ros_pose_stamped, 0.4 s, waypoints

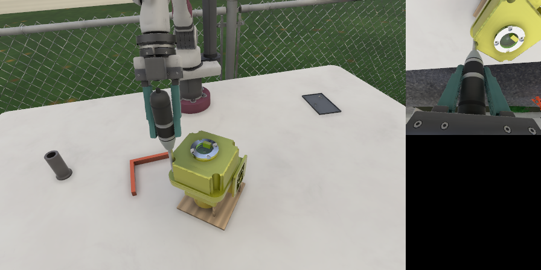R 515 -130 280, 42 -8 -90, 21 98 1, 36. Camera 866 -125 561, -74 15 -65, 22 97 -4
pose: {position: {x: 0.5153, y: -0.1302, z: 0.2796}, orientation: {x: 0.104, y: 0.970, z: -0.017, w: 0.218}}
gripper: {position: 0.0358}

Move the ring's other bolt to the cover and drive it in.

pose: {position: {x: 0.5174, y: -0.1306, z: 0.2814}, orientation: {x: 0.103, y: 0.970, z: -0.016, w: 0.218}}
gripper: {position: 0.0000}
